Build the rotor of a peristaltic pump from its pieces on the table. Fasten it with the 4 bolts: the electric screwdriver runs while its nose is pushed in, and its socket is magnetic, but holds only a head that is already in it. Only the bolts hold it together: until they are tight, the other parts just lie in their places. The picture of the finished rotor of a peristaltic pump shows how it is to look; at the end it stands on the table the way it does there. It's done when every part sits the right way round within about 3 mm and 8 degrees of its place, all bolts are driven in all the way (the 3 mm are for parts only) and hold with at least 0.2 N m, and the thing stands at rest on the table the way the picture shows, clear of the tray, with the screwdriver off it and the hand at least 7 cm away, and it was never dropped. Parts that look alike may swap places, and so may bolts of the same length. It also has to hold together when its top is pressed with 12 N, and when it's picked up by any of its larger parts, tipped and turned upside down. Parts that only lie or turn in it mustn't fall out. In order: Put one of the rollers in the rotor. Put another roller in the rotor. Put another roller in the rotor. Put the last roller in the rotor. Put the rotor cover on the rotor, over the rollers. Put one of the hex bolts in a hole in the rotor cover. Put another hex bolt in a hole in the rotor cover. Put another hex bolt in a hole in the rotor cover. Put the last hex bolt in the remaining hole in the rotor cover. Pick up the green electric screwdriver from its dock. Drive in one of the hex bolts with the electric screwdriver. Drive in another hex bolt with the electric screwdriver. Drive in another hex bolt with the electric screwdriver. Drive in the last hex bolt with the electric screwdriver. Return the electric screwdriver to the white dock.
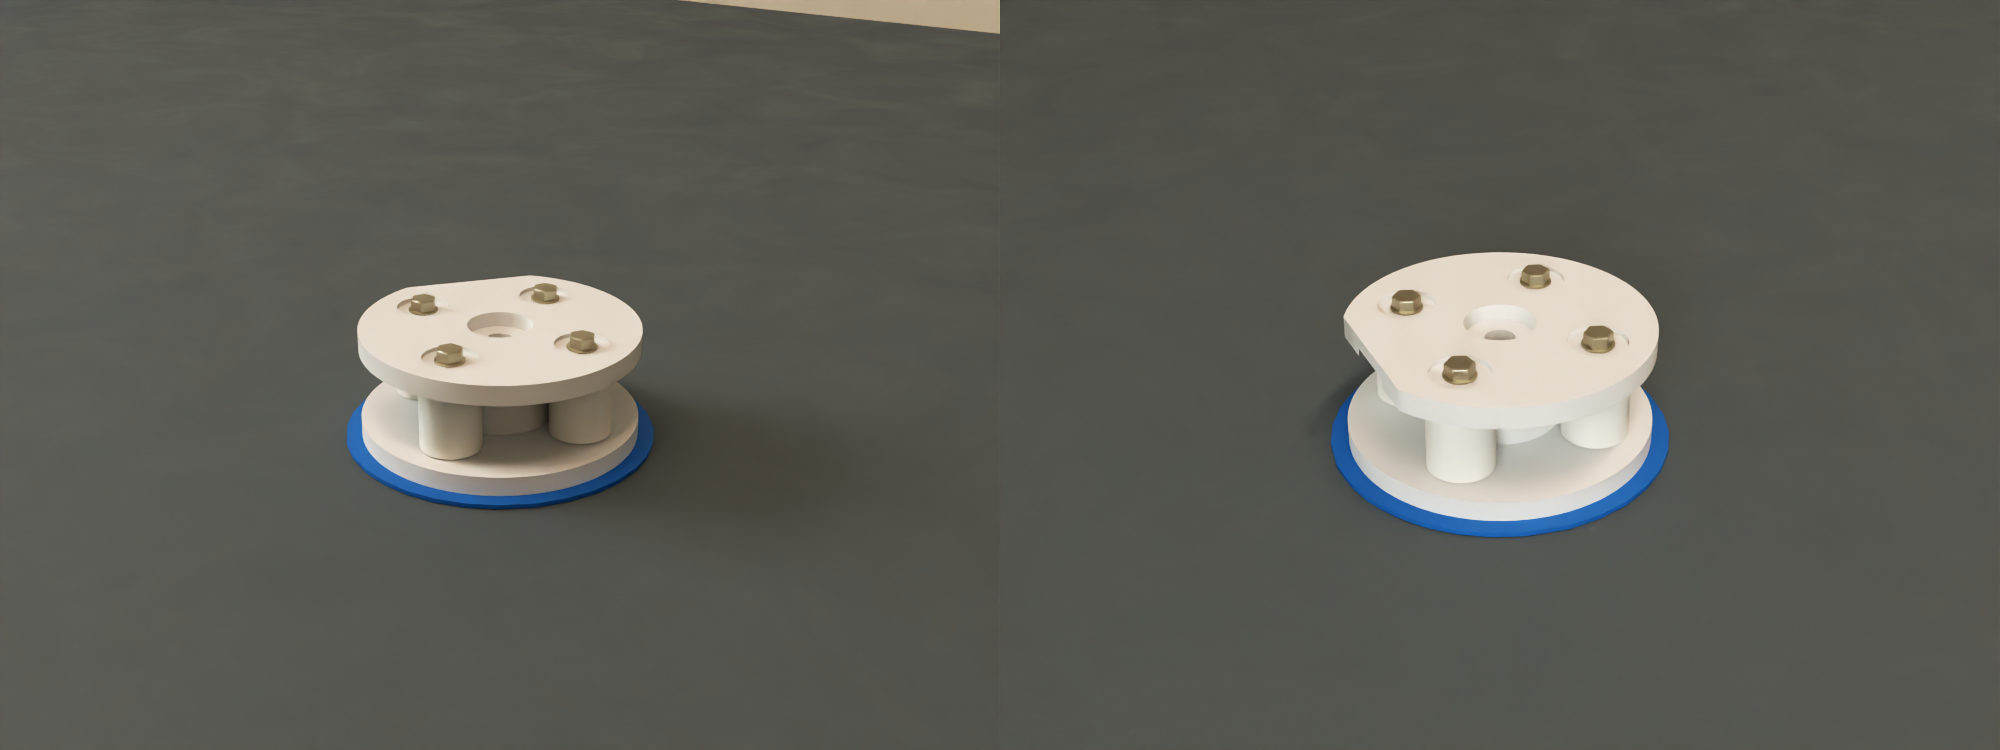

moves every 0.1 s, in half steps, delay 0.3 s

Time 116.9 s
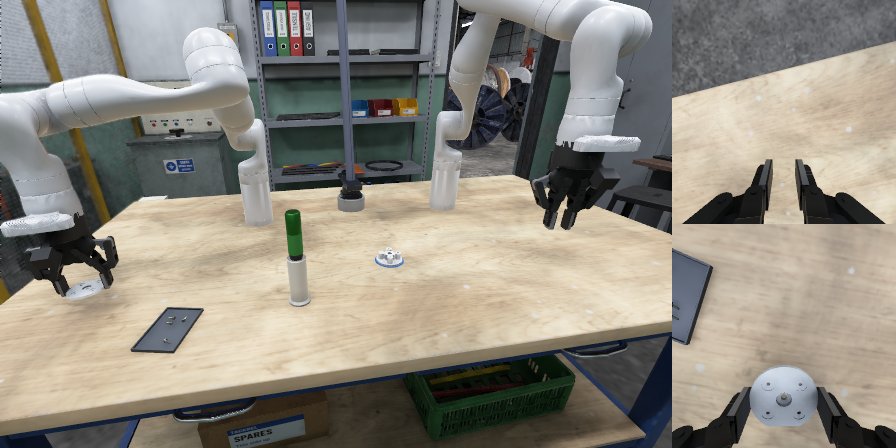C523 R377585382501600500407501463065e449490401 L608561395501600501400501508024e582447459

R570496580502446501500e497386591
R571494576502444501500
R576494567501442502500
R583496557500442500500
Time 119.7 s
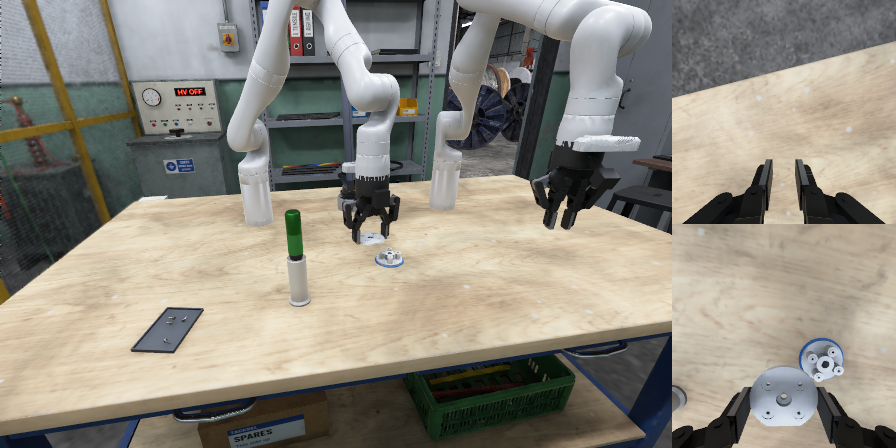C523 R522581419498600498591503542065e483445462 L608561395501600501400501508024e582447460

R531516501501482498500e506520473
R512514502
hold
R498502499500500500500
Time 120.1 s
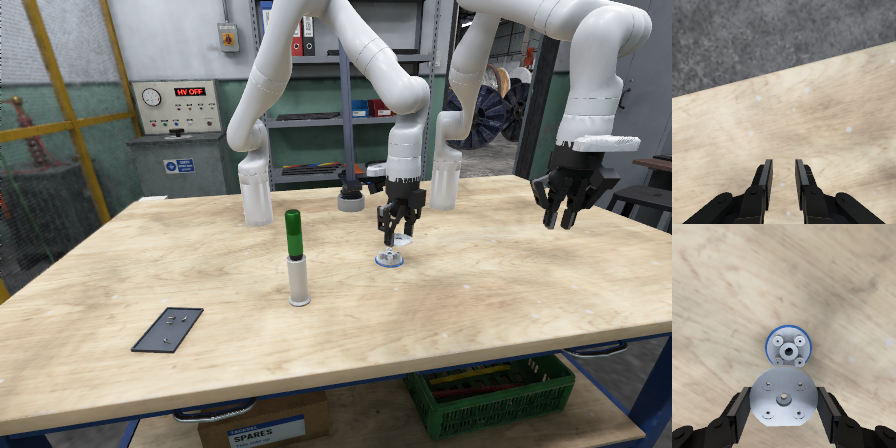C523 R538583420498600498574503567065e486451453 L608561395501600501400501508024e582447460

hold
hold
R500500500
hold
hold
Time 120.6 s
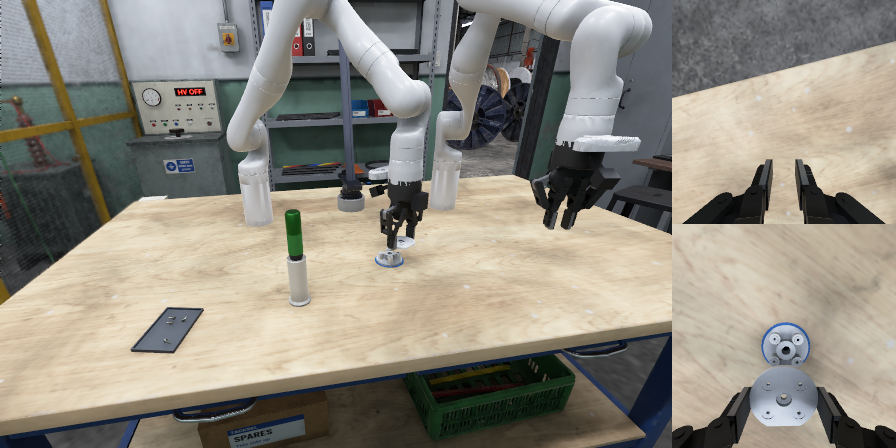C523 R538584420499600498573502568065e486452451 L608561395501600501400501508024e582447460

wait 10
R499502502e496502493
R496506507
R490512514e489500486
R486518519501498498500
R482522519
